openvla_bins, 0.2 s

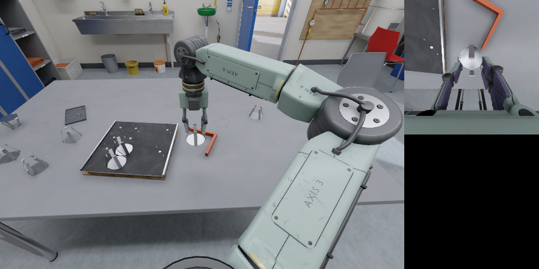R -24 -26 612, 0 74 67, 100 -4 3, 43. Base. Camera 556, 0 -74 -67

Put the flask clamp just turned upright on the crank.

111 127 129 128 150 147 79 128 128 128
